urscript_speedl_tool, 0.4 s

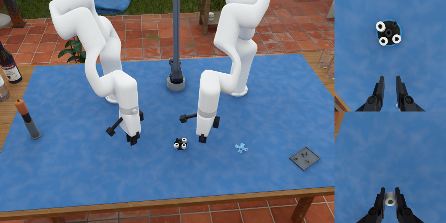R -151 946 779, 0 99 -16, -61 13 78, 20. L 158 954 797, 0 100 -1, 26 1 96, 24. Camera 1045, 0 71 70, 100 0 0

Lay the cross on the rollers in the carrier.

speedl(in_tool([-0.158, 0.079, -0.033, 0.30, 0.12, 1.06]), a=5) # right
rq_move(255) # right
speedl(in_tool([-0.136, 0.036, 0.002, -0.02, 0.00, -1.11]), a=5) # left
rq_move(187) # left
